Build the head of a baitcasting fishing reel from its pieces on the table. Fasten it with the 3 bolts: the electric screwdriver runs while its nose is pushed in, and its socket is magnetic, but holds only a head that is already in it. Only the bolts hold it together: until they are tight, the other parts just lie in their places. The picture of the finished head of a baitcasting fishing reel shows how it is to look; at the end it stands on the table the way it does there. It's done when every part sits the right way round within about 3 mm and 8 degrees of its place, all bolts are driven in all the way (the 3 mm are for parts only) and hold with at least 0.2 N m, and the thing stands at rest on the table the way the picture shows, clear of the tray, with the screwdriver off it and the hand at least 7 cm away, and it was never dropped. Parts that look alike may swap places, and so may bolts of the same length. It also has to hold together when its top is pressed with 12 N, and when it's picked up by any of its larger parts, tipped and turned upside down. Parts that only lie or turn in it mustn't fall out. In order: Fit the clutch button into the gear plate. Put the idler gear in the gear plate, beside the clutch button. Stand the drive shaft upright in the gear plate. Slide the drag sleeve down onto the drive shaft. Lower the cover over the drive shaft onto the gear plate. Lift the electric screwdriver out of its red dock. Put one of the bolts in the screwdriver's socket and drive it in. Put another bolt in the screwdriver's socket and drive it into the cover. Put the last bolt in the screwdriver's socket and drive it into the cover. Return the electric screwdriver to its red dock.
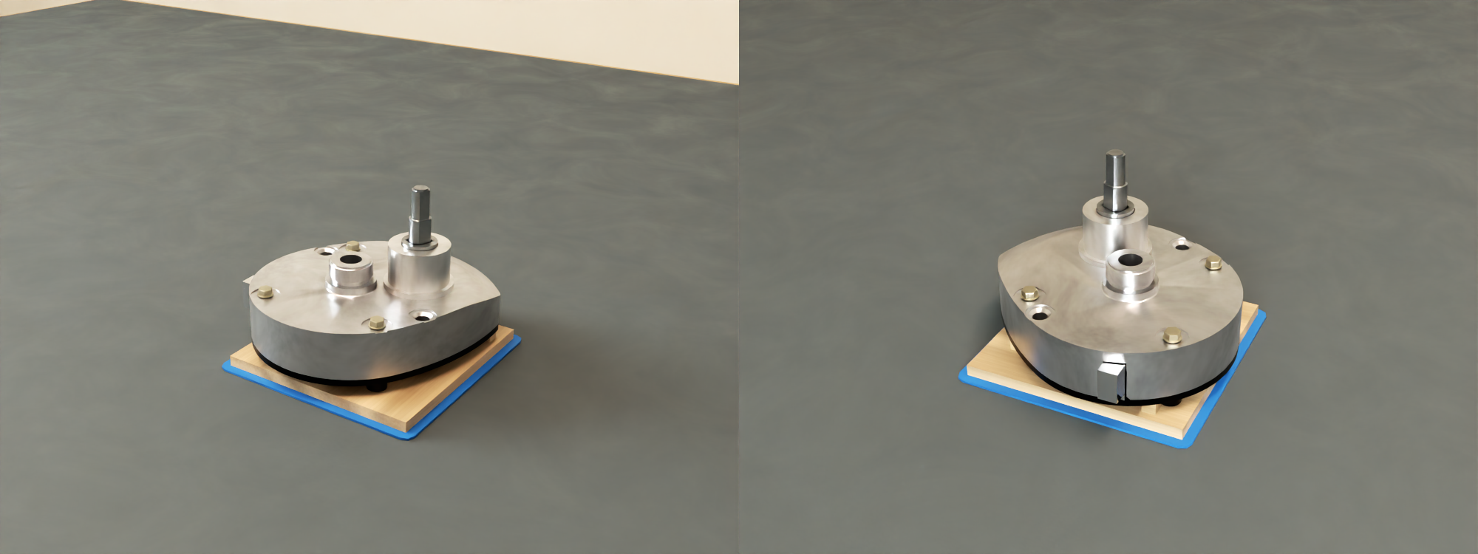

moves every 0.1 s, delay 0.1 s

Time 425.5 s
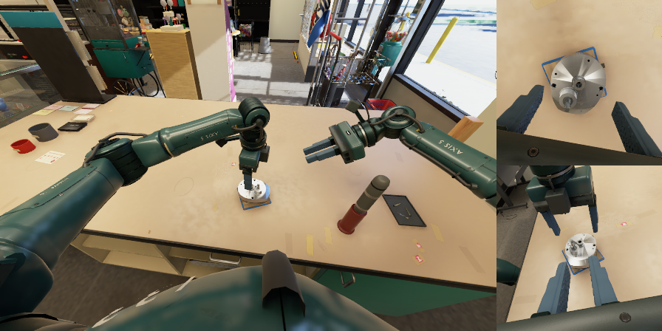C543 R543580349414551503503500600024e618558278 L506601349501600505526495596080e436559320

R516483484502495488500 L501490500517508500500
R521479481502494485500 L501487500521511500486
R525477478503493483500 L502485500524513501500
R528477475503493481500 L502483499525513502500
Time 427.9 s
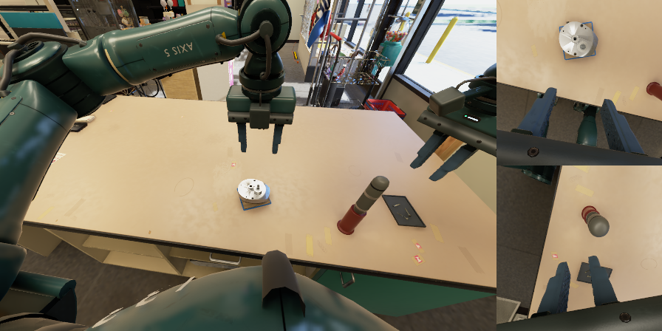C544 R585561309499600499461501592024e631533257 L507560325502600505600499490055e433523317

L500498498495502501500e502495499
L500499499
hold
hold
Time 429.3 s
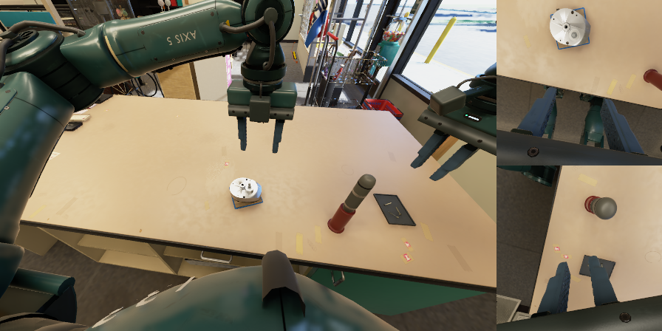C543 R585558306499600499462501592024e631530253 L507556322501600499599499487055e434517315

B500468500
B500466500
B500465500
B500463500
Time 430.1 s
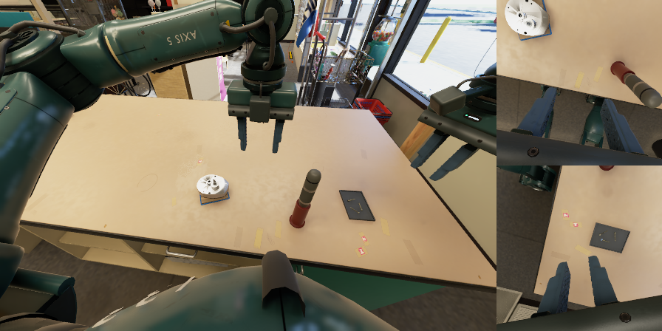C544 R587560306499600499462501592024e632532252 L509559322500600499599499486055e436519314

B500464500
B500467500
B500469500
B500472500
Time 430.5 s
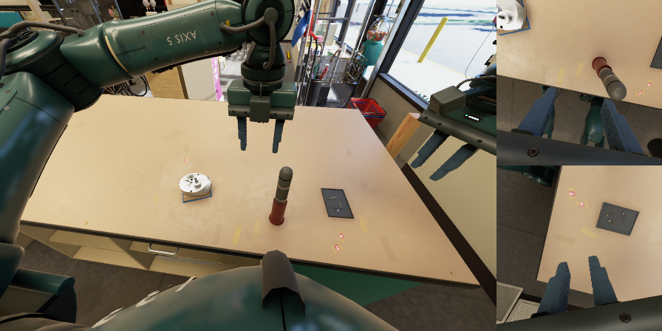C544 R585562307499600499462500592024e630534253 L507560322500600499599500487055e434521315

B500475500
B500478500
B500482500
B500486500
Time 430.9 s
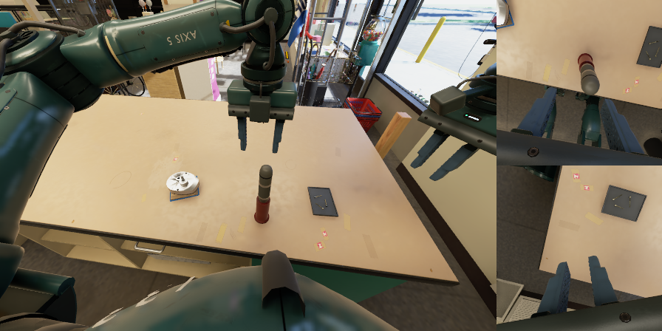C544 R584566309499600499462501592024e629538255 L506565324500600499599500486055e433525317

B500491500
B500495500
hold
hold
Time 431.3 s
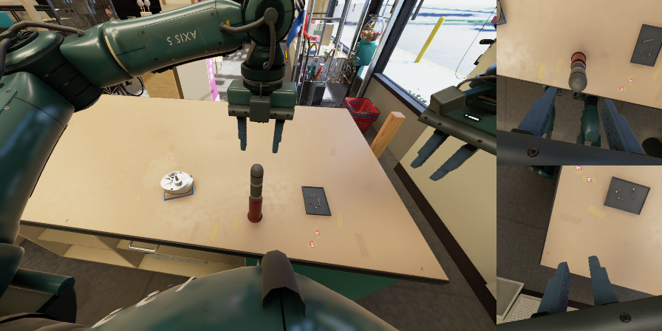C544 R586560310499600499460500592024e632532257 L508559324500600499599500488055e435519316

hold
hold
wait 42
L500501500
L500503500
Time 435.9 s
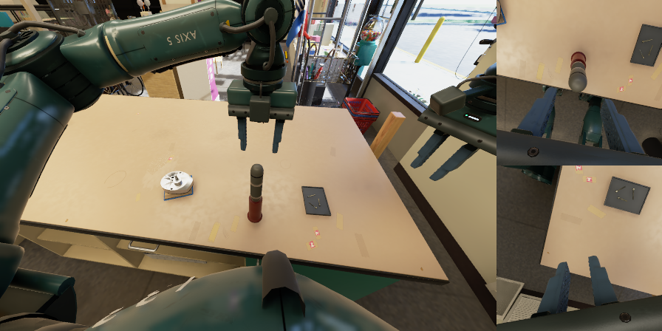C544 R586560310499600499460501592024e632532257 L508559324500600499599499488055e435519316

L499507500
L499509500
L500511500
L501512500
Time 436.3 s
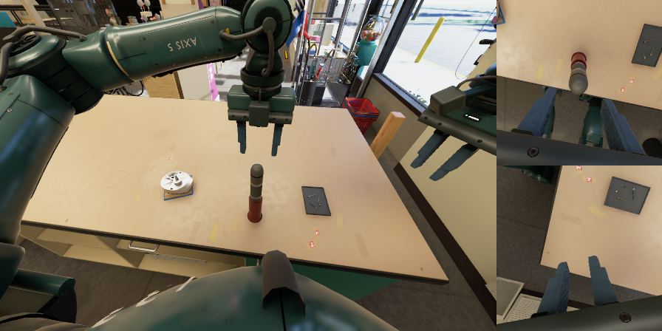C544 R586560310499600499460501592024e632532257 L508561324500600499599499488055e434521316

L501512500
L500510500
L500507500501499500500
hold
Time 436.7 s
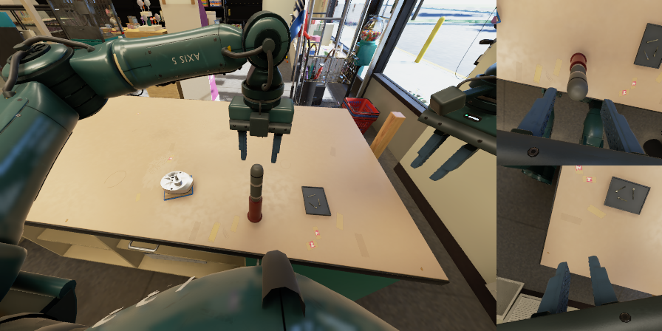C544 R586560310499600499460501592024e632532257 L508566324500600499599500488055e434523316

L500500500500500500500
hold
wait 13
L500500500500500500496
L500501500
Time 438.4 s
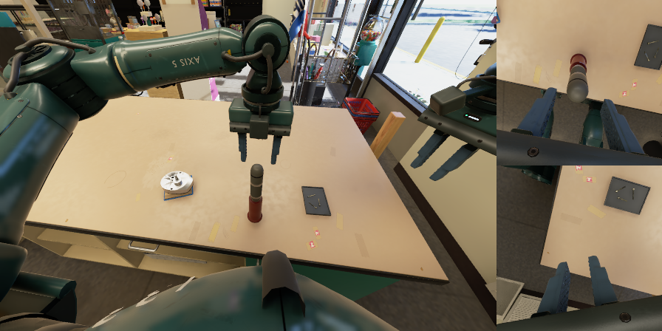C544 R586560310499600499460501592024e632532257 L508567324500600499599500488055e434523316

L500503499500500500490
L499506499
L499510499
L499516500
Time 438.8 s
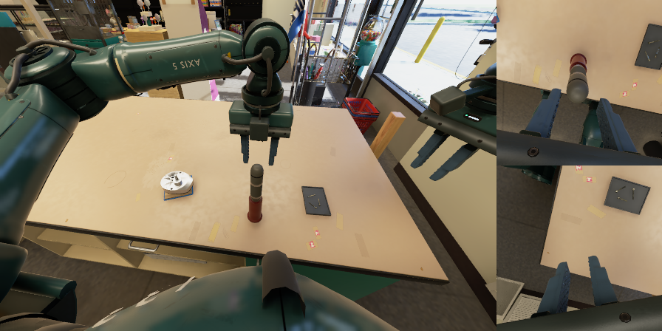C544 R586560310499600499460501592024e632532257 L508568324500600499599500488045e434524317

L499520500
L499523500
L500526500500500500503
L501526500
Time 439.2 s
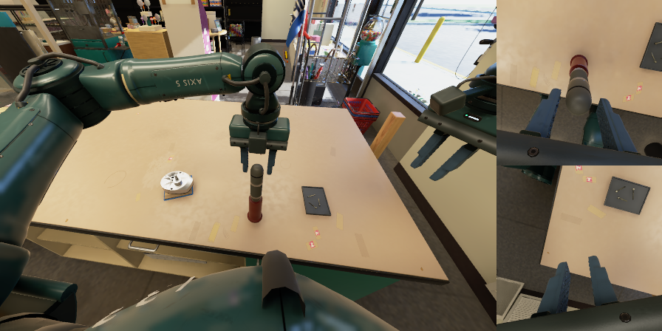C544 R586560310499600499460501592024e632532257 L507576324500600499599500488045e433528317

L500525499500500500495
L500521499
L499516500
L500510501
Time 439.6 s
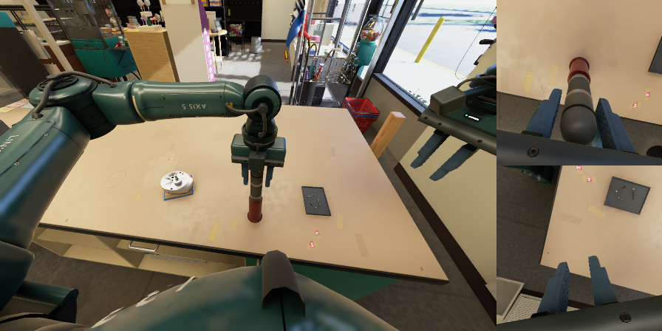C544 R586560310499600499460501592024e632532257 L507587323500600499599500488043e433534318

L500506500
hold
hold
L500500500500500500460
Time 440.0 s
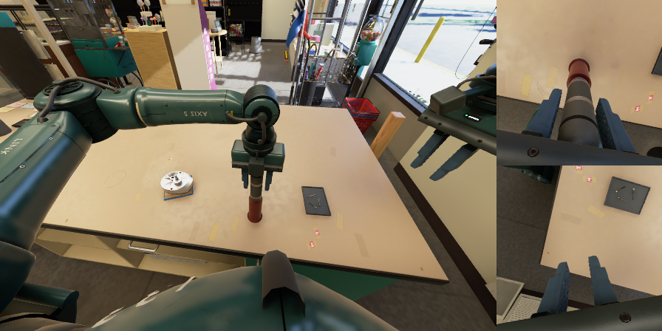C544 R586560310499600499460501592024e632532257 L507590324500600499599500488043e433535318

L500500500500500500460
L500500500500500500460
L500500500500500500467
hold
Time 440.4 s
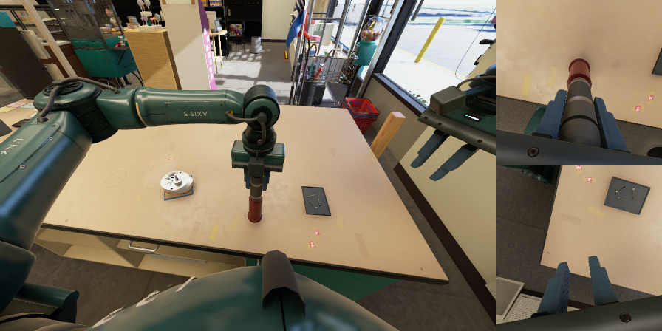C544 R586560310499600499460501592024e632532257 L507590324500600499599500488032e433535318

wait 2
L500499500
L500496501
L500489501
L500482500
L500474499
L500467500
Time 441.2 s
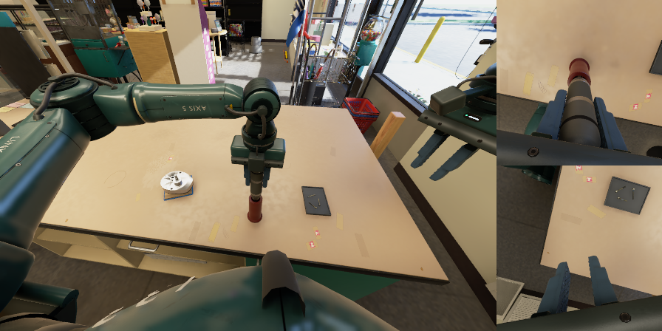C544 R586560309499600499460501592024e632532257 L507586324500600499599500488032e432533318

L500464500
L500464501
L500466501
L501470500
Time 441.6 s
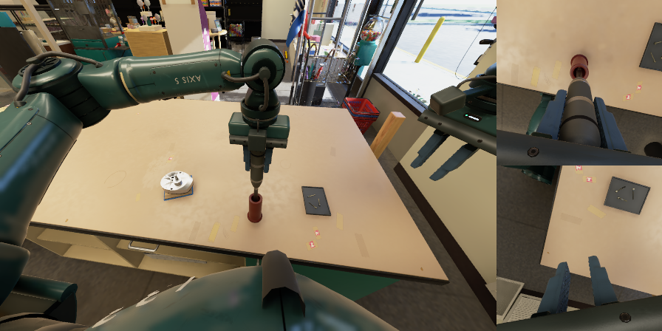C544 R586560310499600499460501592024e632532257 L507571324500600499599500488032e433526317

L501478499
L500486499
hold
L500498500
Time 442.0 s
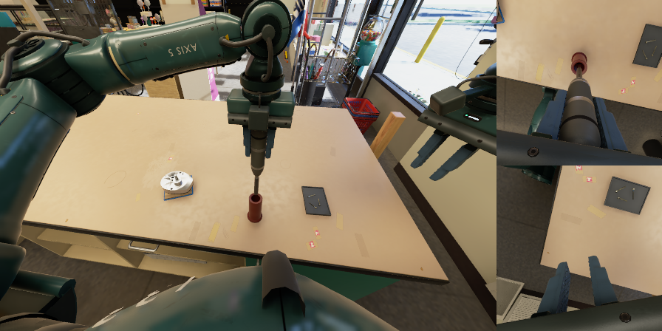C544 R586560310499600499460501592024e632532257 L507562324500600499599500488032e434521316

hold
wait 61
R499501501500499500503 L499498501500501500500
R498505502500498500500 L496496503500504500500
R496510505500495500493 L491494506500507500500
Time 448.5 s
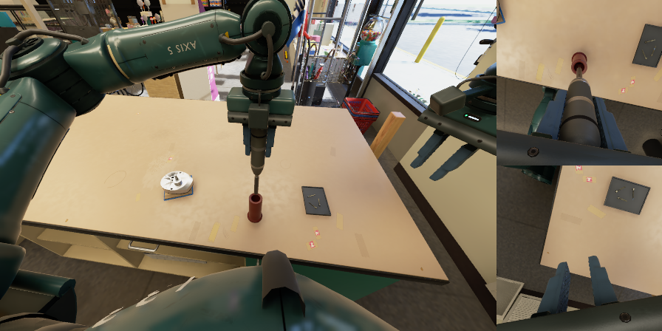C544 R586560310499600499460501592027e632532257 L507561324500600499599500488032e434521316

R493516508500491500500 L485491510500512500500e488495496
R490524512500487500497 L478488515500518500500e483491494
R486532516500483500500 L471484520500523500500e478486491
R483536519500481500500 L467482523500527500500e477487490
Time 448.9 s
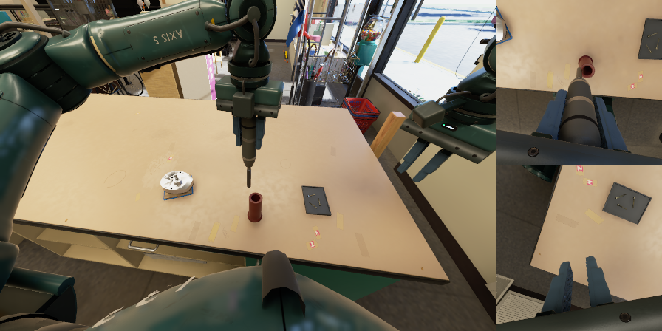C544 R581569316499600499451501587018e628537262 L499560332500600499595500468032e427522321

R482537522501479500500 L467482525501528500500e479487489
R483537523501478500500 L469483525501527500500
R483539522500479500500 L473485520500523501500e487490492
R482541521500479500500 L479489515500517501500e490488492
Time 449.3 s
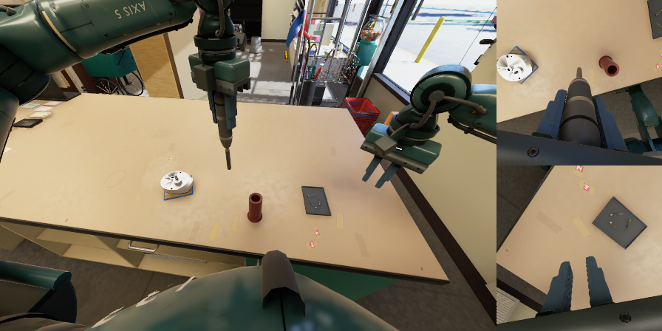C544 R576583322500600499425501566018e627540268 L487551338500600499576500435032e420515310

R482540521501479500500 L486492511500512500500
R482539520501479500500 L492495507500507500500
R483538519501480500500 L497497503500503500500
R486536517501482500500
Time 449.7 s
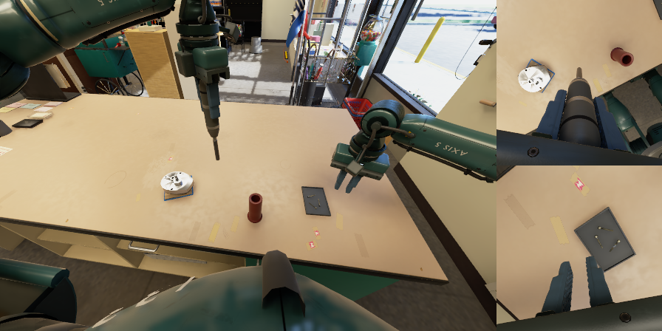C544 R568601331500600499408501539018e620547277 L480548343499600499562499422032e417512308

R491533515501486500500
R494528511500490500500
R496521507500494500500
R498515503501497500500
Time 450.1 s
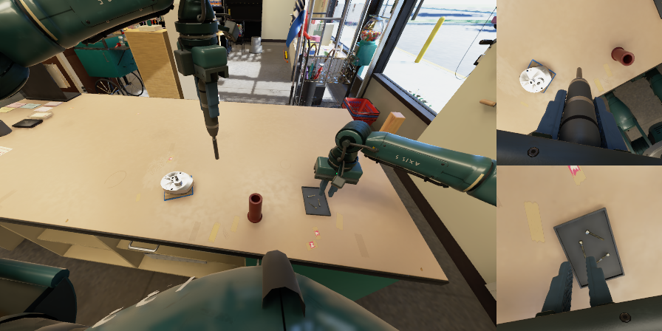C544 R563615337501600499402501518018e614553283 L480548343499600499562500421032e417512308

R499509501
R501505500
R501502500500500500500
hold
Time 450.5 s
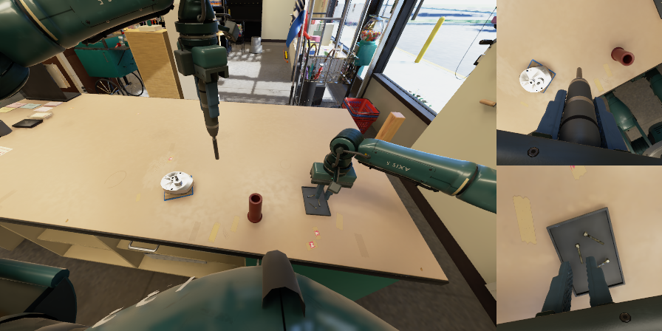C544 R563620338501600499401501515018e613555283 L480548343499600499562500421032e417512308

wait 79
R500500500500500500492
hold
R499501500
R498503499
